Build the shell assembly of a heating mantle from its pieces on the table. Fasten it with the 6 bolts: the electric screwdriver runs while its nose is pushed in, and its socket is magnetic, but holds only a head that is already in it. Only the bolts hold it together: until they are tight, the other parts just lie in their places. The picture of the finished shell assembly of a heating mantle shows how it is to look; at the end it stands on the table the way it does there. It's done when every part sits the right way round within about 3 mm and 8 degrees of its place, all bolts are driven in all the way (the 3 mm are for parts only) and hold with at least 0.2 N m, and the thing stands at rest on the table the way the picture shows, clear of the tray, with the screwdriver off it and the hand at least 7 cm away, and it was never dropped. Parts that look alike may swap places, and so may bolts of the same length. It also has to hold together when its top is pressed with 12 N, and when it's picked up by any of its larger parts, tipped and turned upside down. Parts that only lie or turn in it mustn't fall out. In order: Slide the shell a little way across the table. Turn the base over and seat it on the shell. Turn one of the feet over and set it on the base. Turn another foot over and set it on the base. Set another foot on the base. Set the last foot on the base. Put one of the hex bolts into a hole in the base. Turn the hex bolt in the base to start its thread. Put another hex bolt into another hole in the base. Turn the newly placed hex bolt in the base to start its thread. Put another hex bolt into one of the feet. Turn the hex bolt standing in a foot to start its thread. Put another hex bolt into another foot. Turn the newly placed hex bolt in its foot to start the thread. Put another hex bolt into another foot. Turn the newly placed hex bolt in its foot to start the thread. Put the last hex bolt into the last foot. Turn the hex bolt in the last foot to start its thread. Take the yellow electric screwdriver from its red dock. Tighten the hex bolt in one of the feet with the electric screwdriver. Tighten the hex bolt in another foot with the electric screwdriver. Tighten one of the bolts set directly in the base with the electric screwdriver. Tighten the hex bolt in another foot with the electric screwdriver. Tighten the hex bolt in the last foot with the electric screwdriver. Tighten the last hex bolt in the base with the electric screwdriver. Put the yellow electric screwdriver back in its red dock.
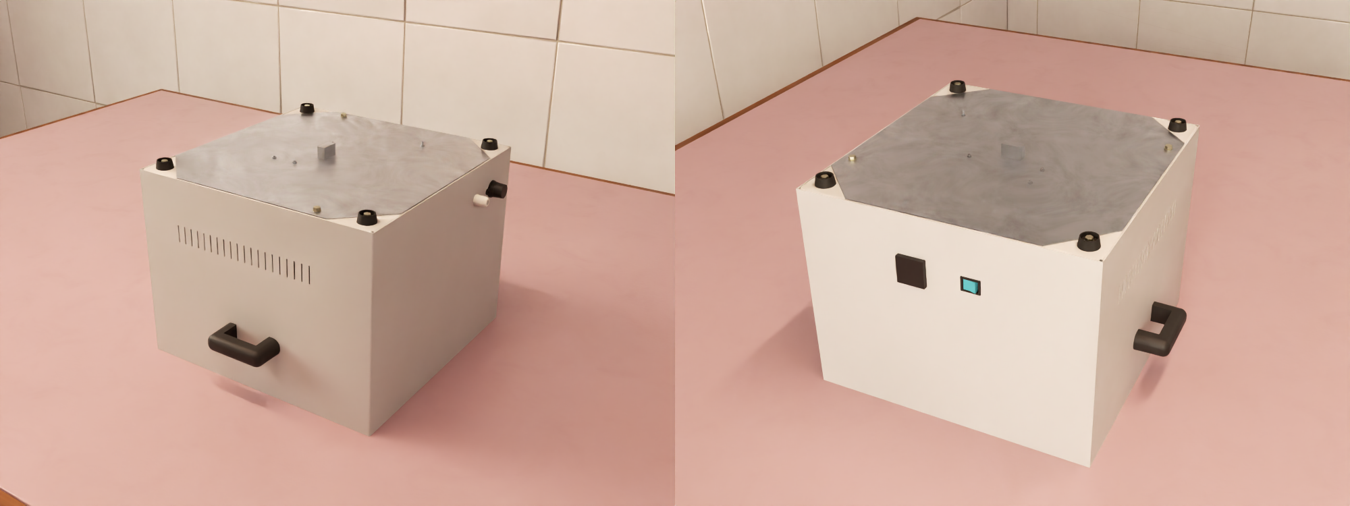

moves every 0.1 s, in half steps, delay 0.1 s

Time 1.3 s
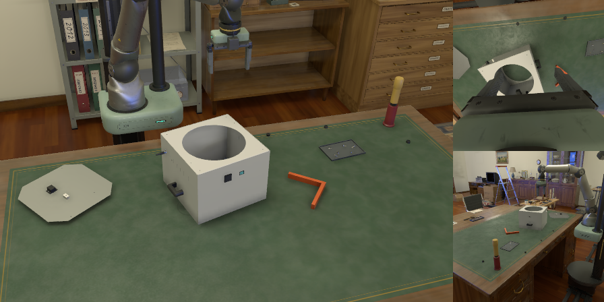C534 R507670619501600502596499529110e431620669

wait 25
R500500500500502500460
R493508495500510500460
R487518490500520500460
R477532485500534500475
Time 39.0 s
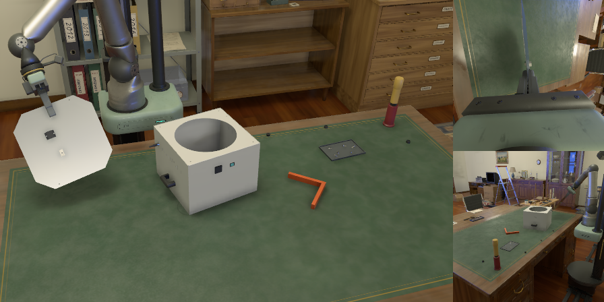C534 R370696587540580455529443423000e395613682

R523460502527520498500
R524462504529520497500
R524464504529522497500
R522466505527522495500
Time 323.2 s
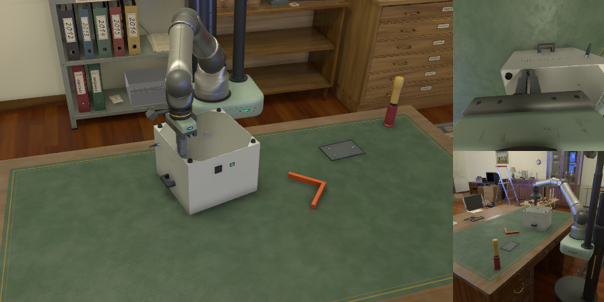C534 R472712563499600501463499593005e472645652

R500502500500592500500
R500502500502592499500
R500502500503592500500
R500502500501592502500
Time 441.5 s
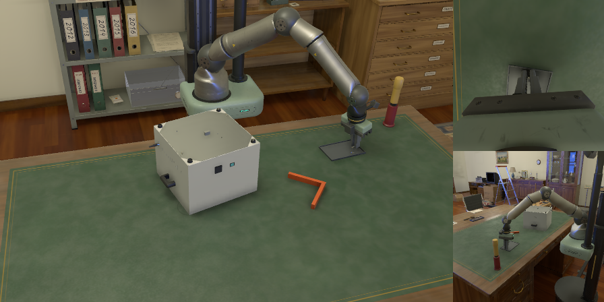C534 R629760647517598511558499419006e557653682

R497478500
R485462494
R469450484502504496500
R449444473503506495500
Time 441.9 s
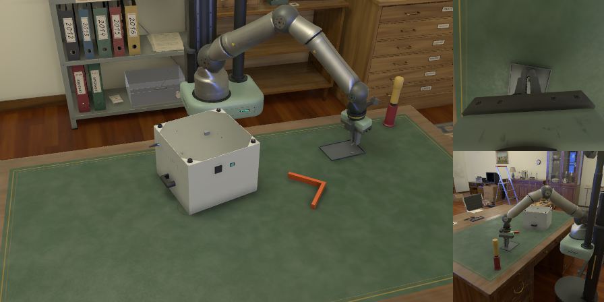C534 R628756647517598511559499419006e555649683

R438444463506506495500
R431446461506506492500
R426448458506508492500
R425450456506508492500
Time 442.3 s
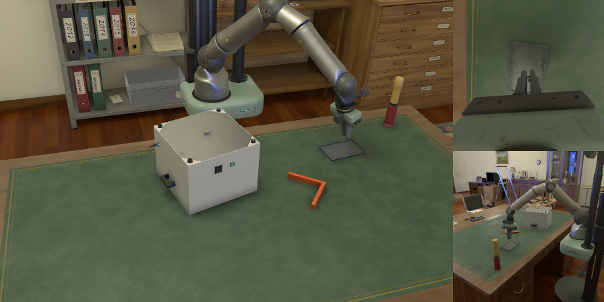C534 R615743640523596513554499416006e543639681

R425454456506508492500
R421454459505508491500
R421456459505508491500
R422458456507508489500
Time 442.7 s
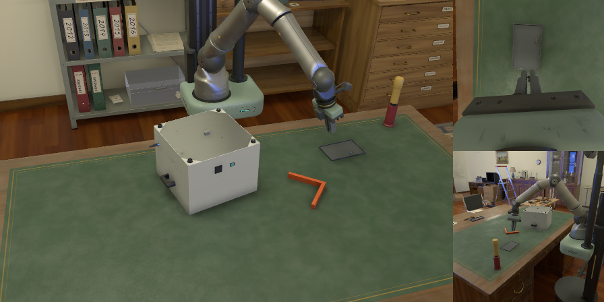C534 R598733630531594516549499413006e529631679

R420458457508508491500
R420458457505508491500
R422458456505508491500
R420460454507508489500
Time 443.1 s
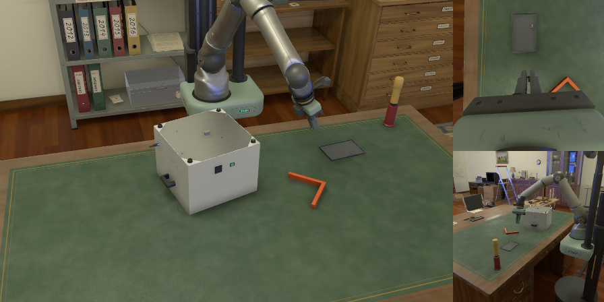C534 R580723621539590517543499410006e517626679

R420464457505510488500
R420466460505510488500
R420466457505510488500
R420466454505510488500
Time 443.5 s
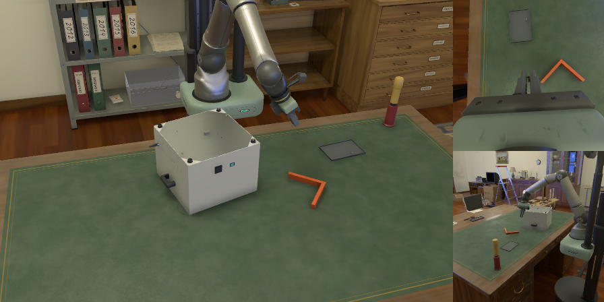C534 R562714611549585518536499407006e507624678

R418466454505508488500
R416468453504508486500
R418472451504510486500
R418472451504512486500
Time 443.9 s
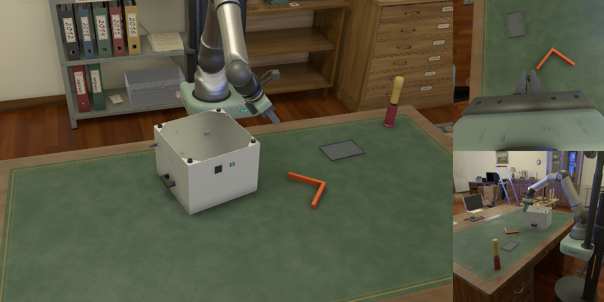C534 R544707601558579517530499405006e499625674

R421472452504510486500
R419472453504510483500
R415474454504512483500
R413478452504512483500
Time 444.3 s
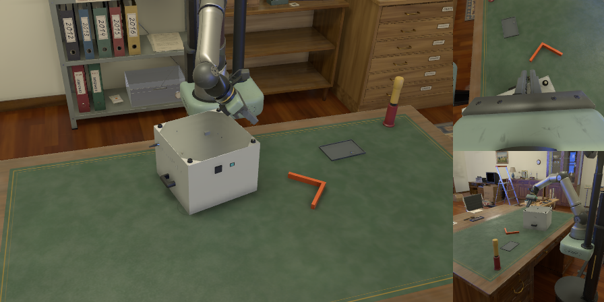C534 R525700590568572514522499402006e491629668

R415480454504512483500
R413484452503512482500
R413488452502512480500e454540460
R413494452502512480500
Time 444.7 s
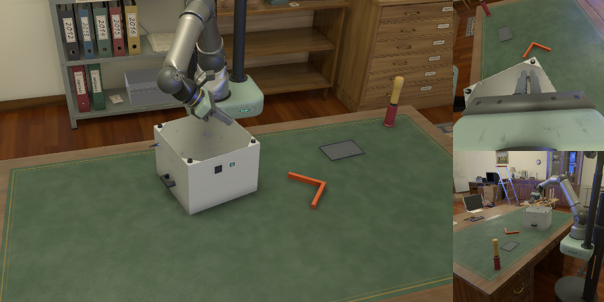C534 R506696580578562509512499401006e481636660

R413496452501514479500
R415500451502514477500
R417504450501514476500
R417514450500516474500
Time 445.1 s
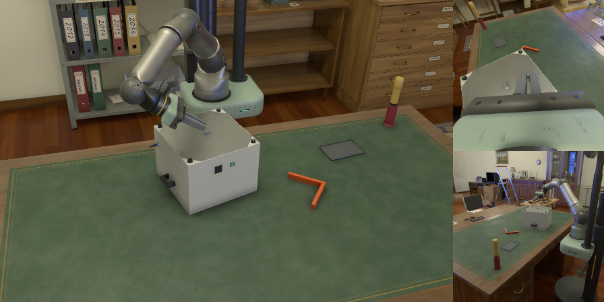C534 R486695570587549502503500400006e468647651

R416522453498516473500
R426532455498516473500
R436540460498516473500
R453536472498512478500
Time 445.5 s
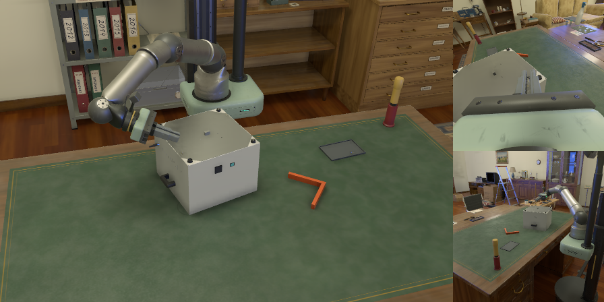C534 R468699559595531491491499400006e453666644

R470528483498508486500
R486514493
R496506498500502497500
hold
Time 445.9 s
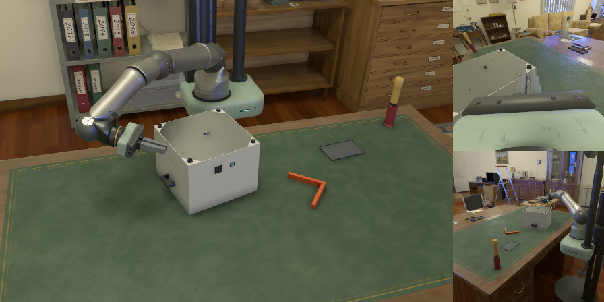C534 R460705555597520485485500401006e446678642

hold
hold
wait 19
R506500498499500498500
R520500496498500494500
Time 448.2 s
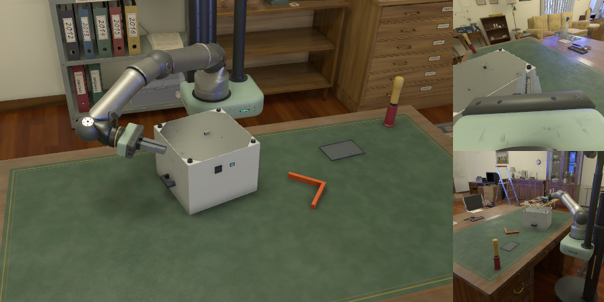C534 R460705555597519485484500401006e446678642

R536500496498500488500
R549500493497500484500
R555500491496500483500
R558500491497500481500
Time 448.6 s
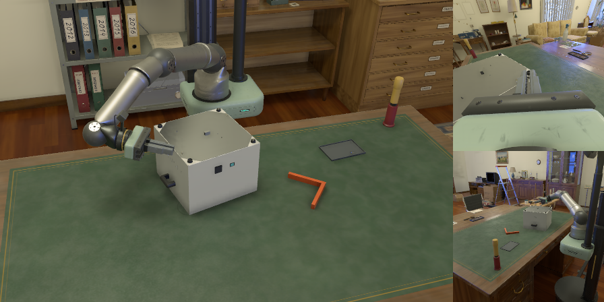C534 R467705554598511484484499401006e449676642

R549502493497500484500
R533510496497500490500
R514512498
R504508499500500497500
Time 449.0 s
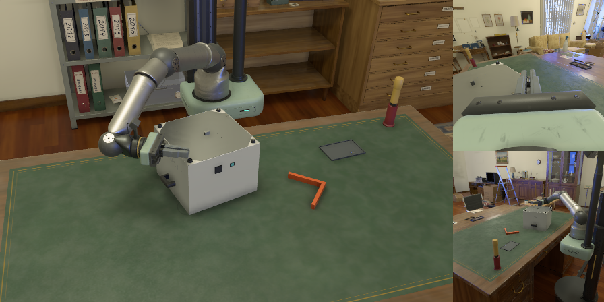C534 R478706552599499484484499401006e451675641

hold
hold
hold
Re489498506
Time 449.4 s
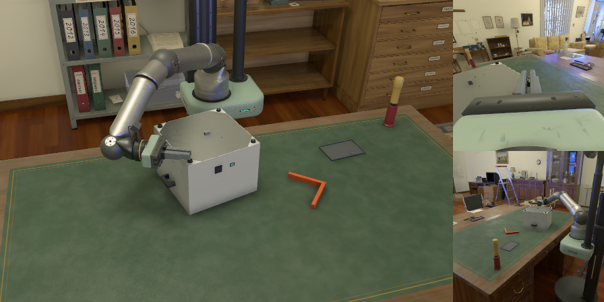C534 R478707552599498484484499401006e451676640

hold
hold
hold
hold
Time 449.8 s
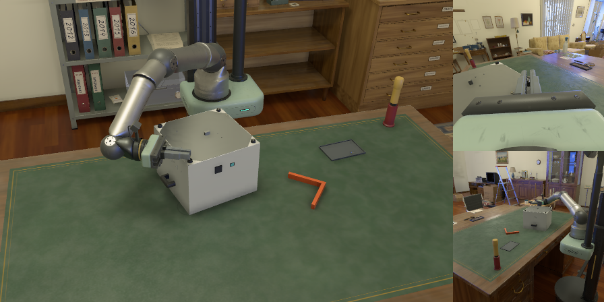C534 R478707552599498484484499401006e450676641

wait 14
R500500500502500499500
R500500500505502496500
R500502500506502495500
R500504500
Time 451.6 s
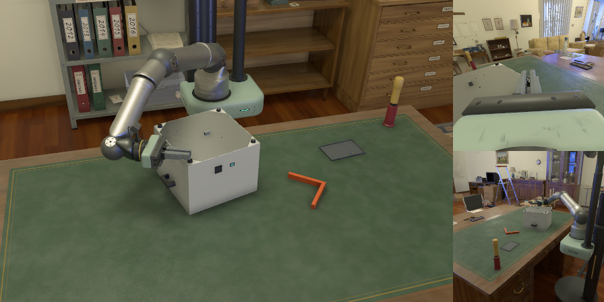C534 R478707552599497483483501401006e450676641

R500508500
R500506500
R500504500
hold
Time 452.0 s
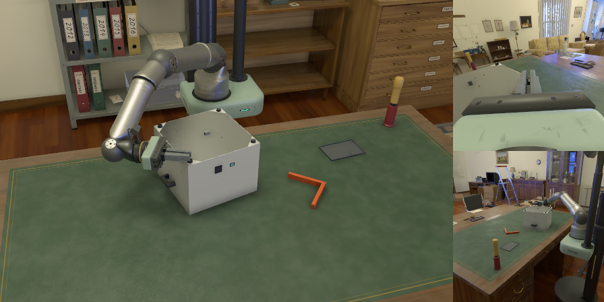C534 R478709552599496483483502401006e450677641

hold
hold
Re491504505
hold
R498500501498500501500
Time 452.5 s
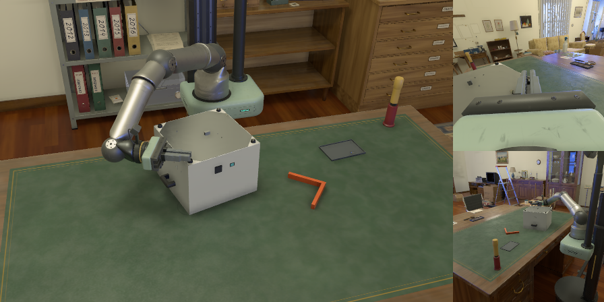C534 R478709552598496483483502401006e448677642

R503500500497500503500
R503500500497500503500
R503500500495500504500
R501502502
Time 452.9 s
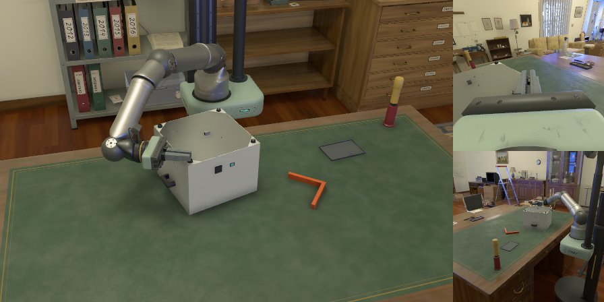C534 R479709552599497483483500401006e449677642

hold
R500502500
hold
hold
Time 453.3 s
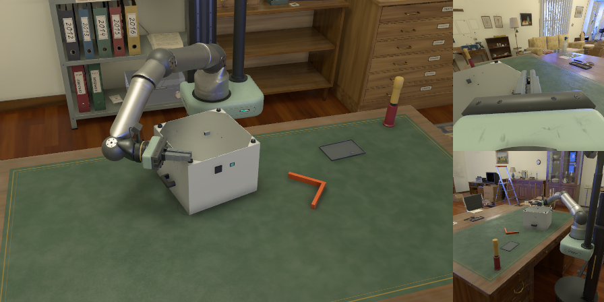C534 R479709552599498483483499401006e449676642

hold
hold
Re490504503
R500500500500500500514
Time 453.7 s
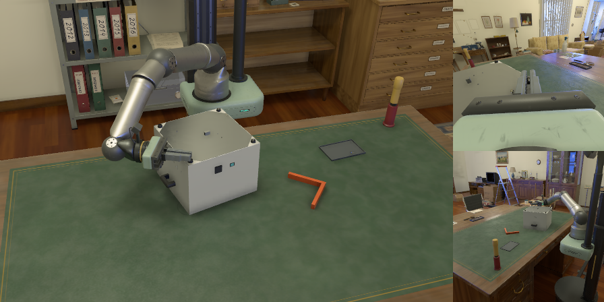C534 R479709552599498483483499401006e449676642

R498500501500500500507
R500500500
hold
R497498500
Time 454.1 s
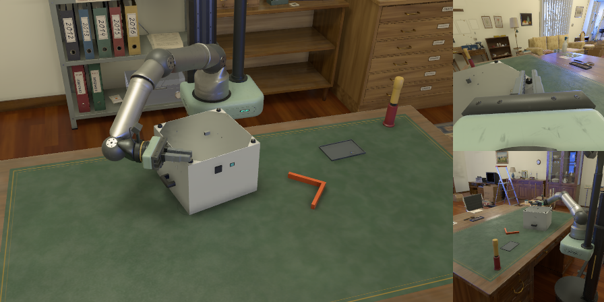C534 R479709552599498483483499401013e447677642

R491494502
R481490503
R474486503
R473484505
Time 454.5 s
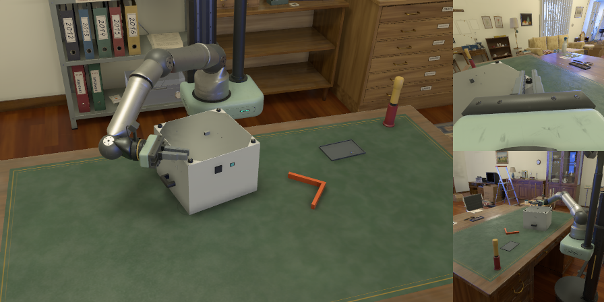C534 R475707553599498483483499401013e446677643

R477484504
R484490503
R493496501
R497498500
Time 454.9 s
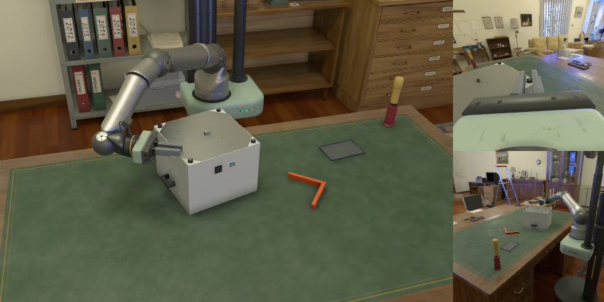C534 R472705554599498483483499401013e445677644

hold
hold
Re490502503
hold
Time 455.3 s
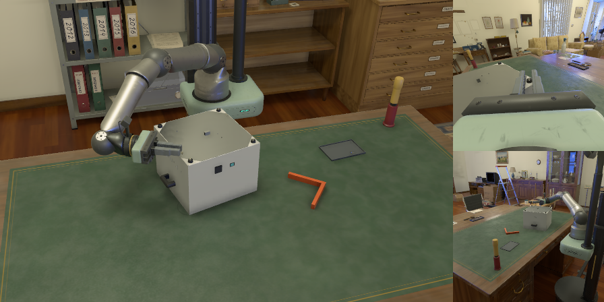C534 R471705554599498483483499401013e445677644

hold
hold
hold
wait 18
R500500500500500503507
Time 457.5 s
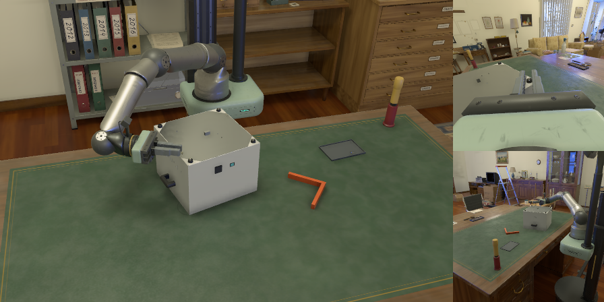C534 R471705554599498483483499401013e444677644

R501500502501500510500
R503500500504500520500
R506500501505500535500
R507500499507500549500
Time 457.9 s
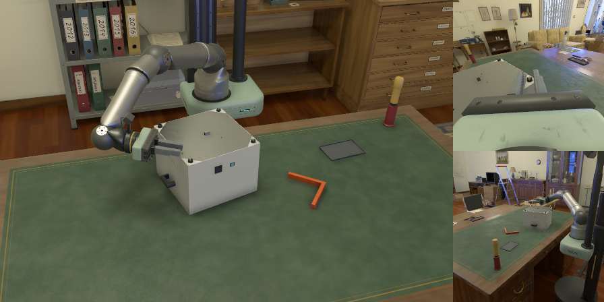C534 R472705554598510484484499401020e445674645

R507498499509500558500
R509500498510500562500
R509500498508500563500
R507500499508500563500
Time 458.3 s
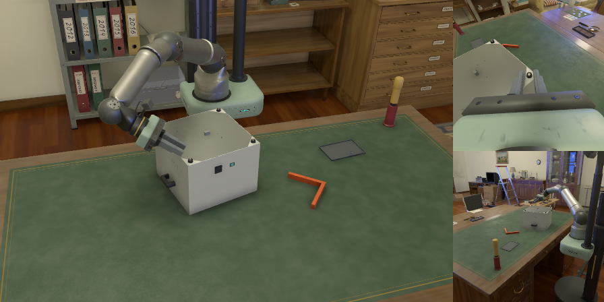C534 R474705553581557486484498401020e458659646

R509500498510500562500
R512500498510500562500
R510500499508500563500
R510500499508500563500
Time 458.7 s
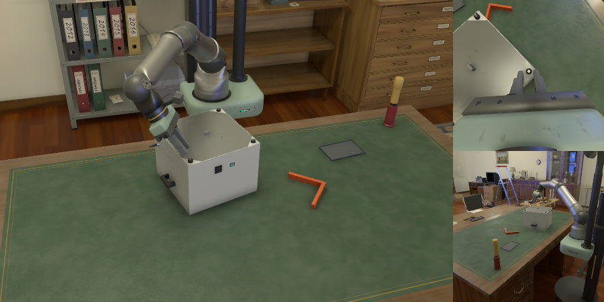C534 R476705553551585491485498401020e470654645

R512502498510500559500
R512504498509500555500
R507504499506500542500
R506502501505500527500
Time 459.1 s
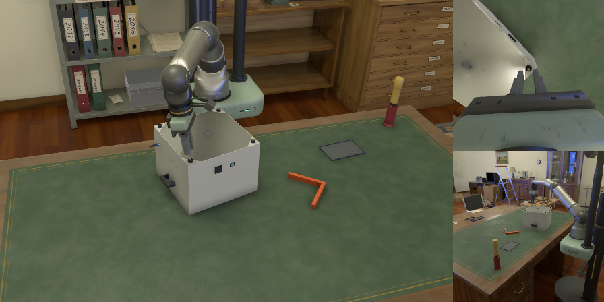C534 R478705553508600497486498401020e488653644

R503502500503500516500
hold
hold
hold
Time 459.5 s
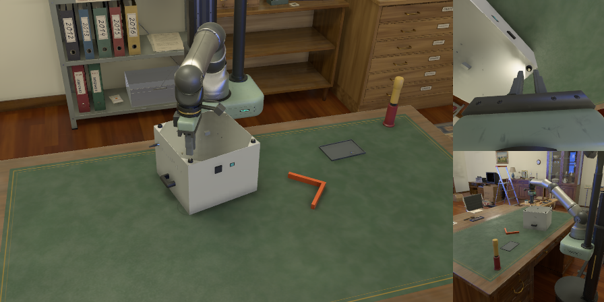C534 R479705553501600499486499401020e491653643

hold
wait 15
R500500500500500500493
R500502500
R499508498500500497500
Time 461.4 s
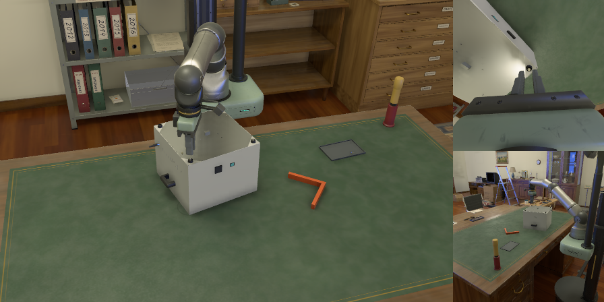C534 R479705553501600499486499401013e491653643

R499518498501500494500
R497524500499500493500
R499522498
R499516498500500497500
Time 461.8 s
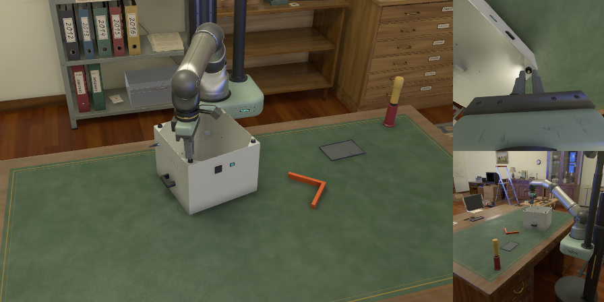C534 R478709553505600498486499401013e490654643

R500514500
R500508500
hold
hold
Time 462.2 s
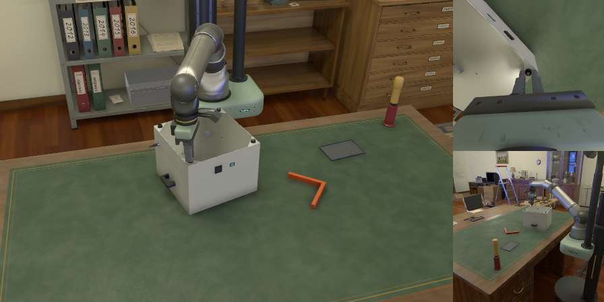C534 R478711553506600499486500401013e489654643

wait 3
R500500500500500500497
hold
hold
R500500500500500500497
hold
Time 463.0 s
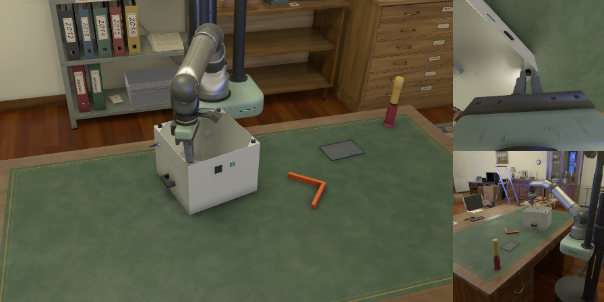C534 R478711552506600499486500401010e490654643

R500502500500500500497
hold
hold
R500500500500500500507
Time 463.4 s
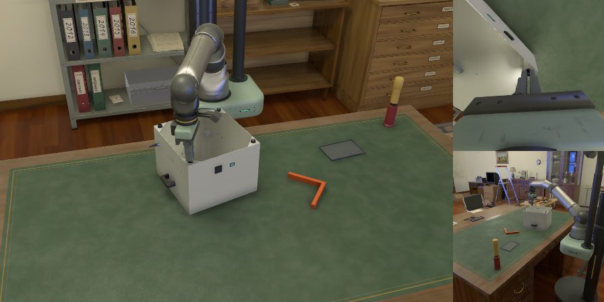C534 R478711553506600499486499401005e490654643

hold
hold
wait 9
R500500500500500503506
R500500500501500507500
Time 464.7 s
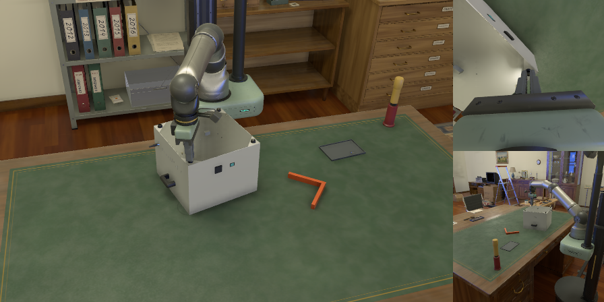C534 R478711553506600499486499401006e490654643

R500502500499480508500
R500502500498442504500
R498502501500416500500
R500504500502410499500
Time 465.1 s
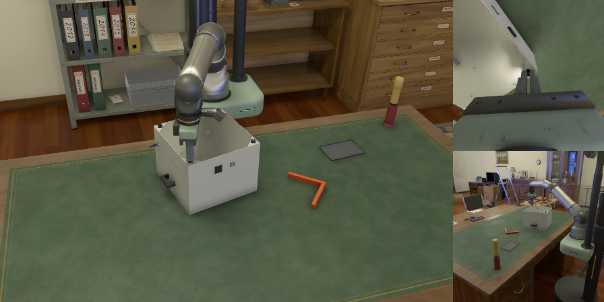C534 R479711553502600498506498400005e491653643

R500502500501410502500
R501502502501408502500
R501502502500408500506
R500502503502410499500
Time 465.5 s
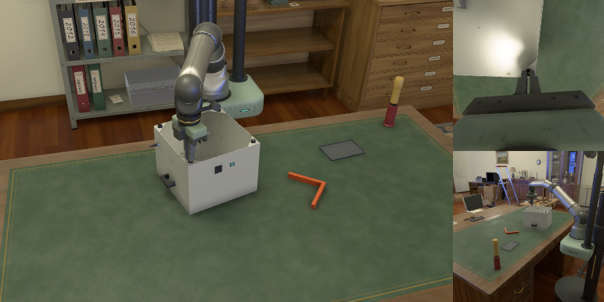C534 R479711553502600500575499434005e487653644

R500502503502410499500
R500502503502408499500
R498502501500408500500
R498504501501410502500
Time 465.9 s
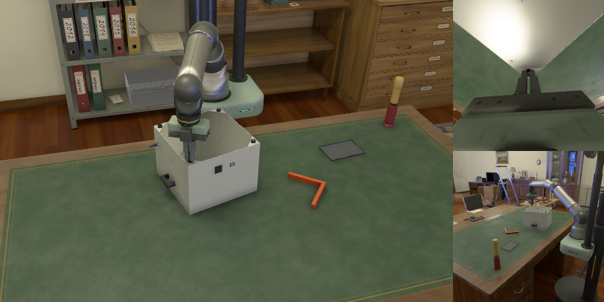C534 R479711553502600501599498490005e485653644

R500504500501410502500
R499504498501408502500
R500502500500408500500
R500502500500408500500
